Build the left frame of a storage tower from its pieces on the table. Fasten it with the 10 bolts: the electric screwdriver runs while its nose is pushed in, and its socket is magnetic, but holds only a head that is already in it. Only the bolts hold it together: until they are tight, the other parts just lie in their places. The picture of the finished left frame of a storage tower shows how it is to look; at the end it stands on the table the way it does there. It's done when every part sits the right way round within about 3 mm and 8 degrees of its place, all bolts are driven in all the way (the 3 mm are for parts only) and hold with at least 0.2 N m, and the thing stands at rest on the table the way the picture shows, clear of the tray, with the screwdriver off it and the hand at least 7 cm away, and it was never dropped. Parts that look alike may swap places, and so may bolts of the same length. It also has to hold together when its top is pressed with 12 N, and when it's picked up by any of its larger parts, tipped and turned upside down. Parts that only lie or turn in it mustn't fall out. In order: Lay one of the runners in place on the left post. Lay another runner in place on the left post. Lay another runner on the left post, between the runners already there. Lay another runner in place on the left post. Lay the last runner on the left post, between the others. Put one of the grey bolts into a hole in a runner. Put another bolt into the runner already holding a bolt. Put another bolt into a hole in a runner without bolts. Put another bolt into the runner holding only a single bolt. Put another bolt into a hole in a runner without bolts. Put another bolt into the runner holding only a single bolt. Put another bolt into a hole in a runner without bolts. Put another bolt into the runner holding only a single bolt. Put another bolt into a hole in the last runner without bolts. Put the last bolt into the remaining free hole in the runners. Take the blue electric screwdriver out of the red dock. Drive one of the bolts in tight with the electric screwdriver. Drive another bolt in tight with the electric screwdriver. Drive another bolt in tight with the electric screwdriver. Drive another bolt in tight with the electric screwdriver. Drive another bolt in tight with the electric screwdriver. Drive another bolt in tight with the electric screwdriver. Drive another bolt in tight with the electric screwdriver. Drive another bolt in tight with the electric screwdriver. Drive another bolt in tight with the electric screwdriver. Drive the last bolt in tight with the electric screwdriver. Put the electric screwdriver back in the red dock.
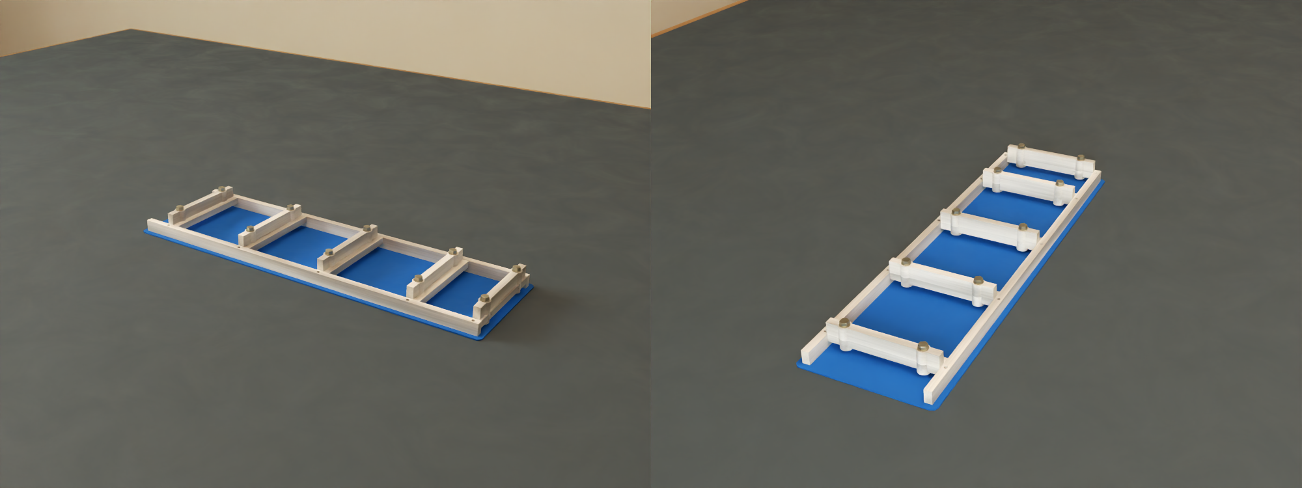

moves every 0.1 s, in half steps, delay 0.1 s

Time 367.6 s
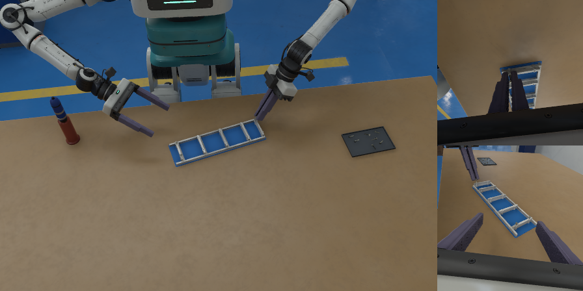C551 R433768490585542468464500407109e321708552 L513783502454586480533496406006e591701570

L502502500
L502502502
L500504502
hold
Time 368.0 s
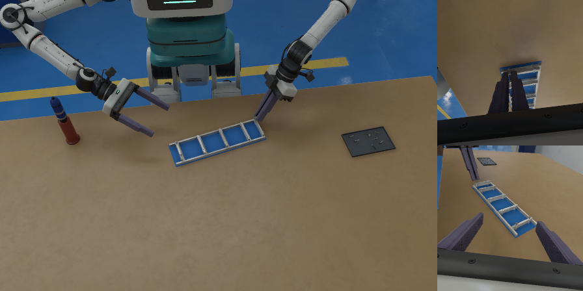C551 R433768490585542468464500407109e321708552 L513783502454586480533496406006e591701570

L498502500
hold
hold
hold
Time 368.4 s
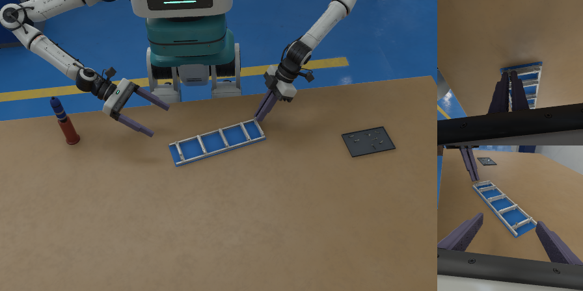C551 R433768490585542468464500407109e321708552 L512784502454586480533496406006e591701569

hold
hold
L502500500
hold
hold
